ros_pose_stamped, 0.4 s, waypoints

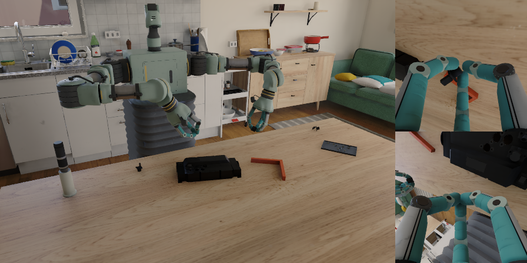R 454 23 168, 0 60 -80, -59 -65 -48, 0, tips 0 -8 143, 6 2 142, -5 2 142. L 402 351 105, 0 -31 -95, -50 82 -27, 10, tips 0 11 143, 14 -4 144, -13 -4 144. Base. Camera 1381 -378 625, -83 37 -41, 41 91 -1
right_pose: {position: {x: 0.4535, y: 0.0226, z: 0.1675}, orientation: {x: -0.902, y: 0.295, z: 0.097, w: 0.299}}
right_gripper: {position: 0.0000}
right_thumb: {thumb_x: 0.0000, thumb_y: -0.0080, thumb_z: 0.1431}
right_index: {index_x: 0.0057, index_y: 0.0024, index_z: 0.1423}
right_middle: {middle_x: -0.0055, middle_y: 0.0024, middle_z: 0.1423}
left_pose: {position: {x: 0.4021, y: 0.3510, z: 0.1047}, orientation: {x: 0.254, y: -0.954, z: 0.154, w: 0.040}}
left_gripper: {position: 0.0096}
left_thumb: {thumb_x: 0.0000, thumb_y: 0.0105, thumb_z: 0.1427}
left_index: {index_x: 0.0135, index_y: -0.0045, index_z: 0.1442}
left_middle: {middle_x: -0.0130, middle_y: -0.0042, middle_z: 0.1441}
base: {forward: 0.0000, left: 0.0000, turn_left: 0.000}

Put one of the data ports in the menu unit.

right_pose: {position: {x: 0.4538, y: 0.0225, z: 0.1674}, orientation: {x: -0.902, y: 0.296, z: 0.097, w: 0.299}}
right_thumb: {thumb_x: 0.0000, thumb_y: 0.0010, thumb_z: 0.1382}
right_index: {index_x: -0.0064, index_y: -0.0037, index_z: 0.1347}
right_middle: {middle_x: 0.0072, middle_y: -0.0039, middle_z: 0.1337}
left_pose: {position: {x: 0.4324, y: 0.1807, z: 0.1200}, orientation: {x: 0.107, y: -0.962, z: 0.249, w: 0.026}}
left_gripper: {position: 0.0000}
left_thumb: {thumb_x: 0.0000, thumb_y: 0.0109, thumb_z: 0.1427}
left_index: {index_x: 0.0062, index_y: -0.0035, index_z: 0.1410}
left_middle: {middle_x: -0.0056, middle_y: -0.0032, middle_z: 0.1409}
